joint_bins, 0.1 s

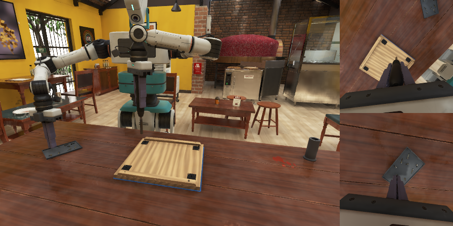R joints 59 57 -77 93 -107 73 -135, 475 -319 37, 6 5 -100, 15 99 6, 2. L joints 89 28 -81 97 -90 99 19, 458 95 242, 0 0 -100, -77 -64 0, 30. Torso joints 392. Base. Camera 1166 294 440, -94 -11 -31, -11 99 1

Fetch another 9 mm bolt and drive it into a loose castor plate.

126 123 132 124 139 127 137 1 128 127 128 127 128 128 128 2 128 128 128 128
